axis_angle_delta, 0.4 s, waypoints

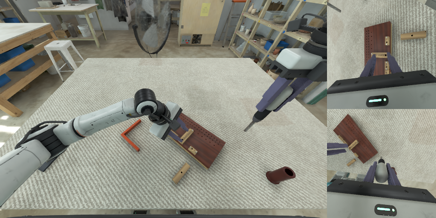R 398 -329 288, 0 0 -100, 0 -100 0, 34. L 409 -83 100, 9 -51 -85, -75 53 -40, 42. Base. Head 0 48. Camera 149 0 553, 67 0 -74, 0 -100 0

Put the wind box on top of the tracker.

right position: 0.0 -0.1 0.2; rotation: 0.42 -0.06 -0.90 0.3; gripper: 0.0
left position: -4.5 0.1 -0.6; rotation: 0.37 -0.35 -0.86 32.8
